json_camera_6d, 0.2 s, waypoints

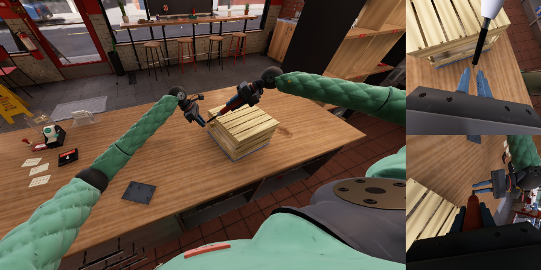R 138 -142 715, -71 45 54, -70 -52 -48, 30. L 1 -64 807, 58 59 56, -7 72 -69, 17. Base. Head -21 46. Camera 1521, 0 -69 -73
{"right": {"position": [0.138, -0.142, 0.715], "rotation": [-0.067, 0.722, -0.688, -0.704, -0.523, -0.480], "gripper": 0.030}, "left": {"position": [0.001, -0.064, 0.807], "rotation": [0.810, -0.364, -0.460, -0.068, 0.720, -0.690], "gripper": 0.017}, "base": [0.000, 0.000, 0.000], "head": [-0.371, 0.802]}

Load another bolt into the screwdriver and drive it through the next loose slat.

{"right": {"position": [0.188, -0.177, 0.721], "rotation": [-0.058, 0.731, -0.680, -0.766, -0.470, -0.440], "gripper": 0.021}, "left": {"position": [-0.039, -0.029, 0.801], "rotation": [0.819, -0.235, -0.523, -0.181, 0.759, -0.625], "gripper": 0.017}, "base": [0.000, 0.000, -0.001], "head": [-0.370, 0.802]}
